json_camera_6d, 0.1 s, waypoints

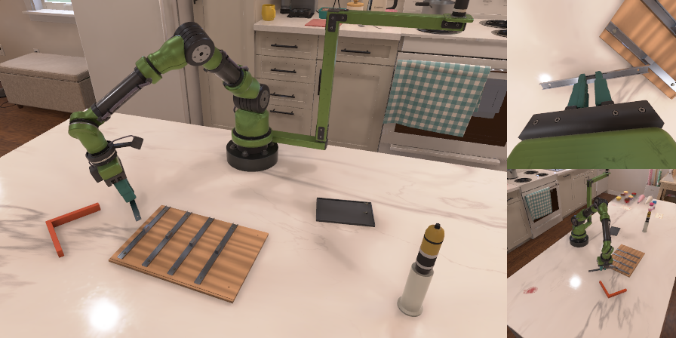R -330 65 973, 25 75 62, 44 48 -76, 17. Camera 632, -1 -84 -54
{"arm": {"position": [-0.330, 0.065, 0.973], "rotation": [0.863, -0.461, 0.207, 0.439, 0.479, -0.760], "gripper": 0.017}}

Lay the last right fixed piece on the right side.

{"arm": {"position": [-0.310, 0.076, 0.954], "rotation": [0.776, -0.539, 0.327, 0.581, 0.410, -0.703], "gripper": 0.000}}
